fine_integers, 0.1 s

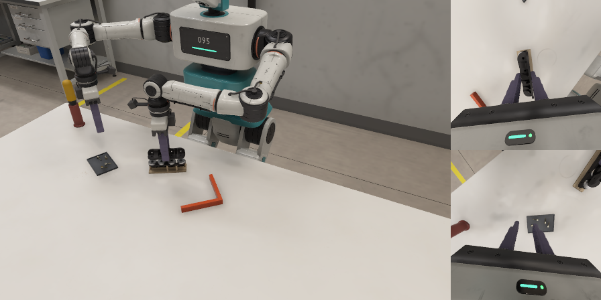R 447 -278 122, 0 0 -100, 63 78 0, 38. L 423 -6 68, 0 0 -100, -86 -52 0, 27. Base. Camera 1188 650 799, -71 -39 -59, -47 88 -2
44749,-27769,12237,10499,29584,-3,3804,42300,-638,6812,-27307,15446,32,2713,0,0,0

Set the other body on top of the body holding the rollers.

44746,-27766,12238,10499,29582,6,3804,42350,-729,5958,-27424,15333,-107,1606,-4,0,0
